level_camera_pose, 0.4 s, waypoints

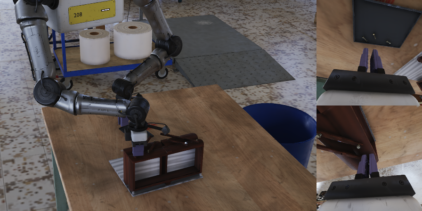R -52 991 1527, 0 100 0, 17 0 -99, 6. L -134 1113 1955, 0 100 0, 57 0 -82, 10. Base. Camera 1174, 1 46 89, 100 -2 0
R487748632500600500517500401006 L467778739500600500557500418010 B500500500

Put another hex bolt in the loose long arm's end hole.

R486748633500600500572500430000
